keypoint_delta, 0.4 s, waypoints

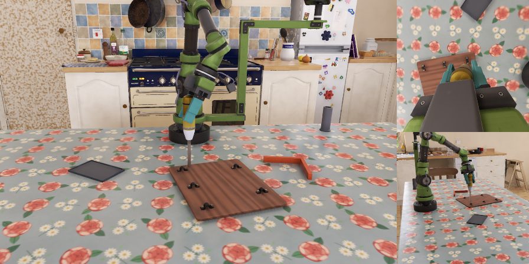R -33 249 920, -41 90 -17, -31 4 95, 41. Camera 433, 0 31 95, 100 -1 0

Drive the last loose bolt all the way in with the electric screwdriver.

R502509504487502537512499462
